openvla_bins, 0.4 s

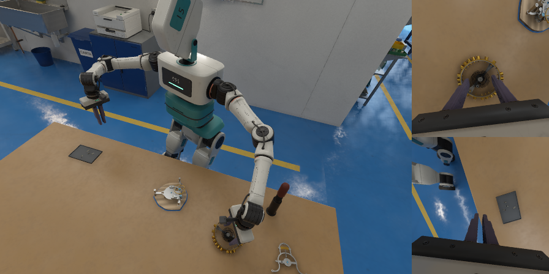R -576 -87 1206, -8 73 68, -69 46 -57, 12. L 100 407 916, -21 60 77, -24 -80 55, 66. Base. Camera 954, 7 -73 -68

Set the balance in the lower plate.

128 128 128 128 128 128 24 126 134 136 128 128 128 132 128 128 128
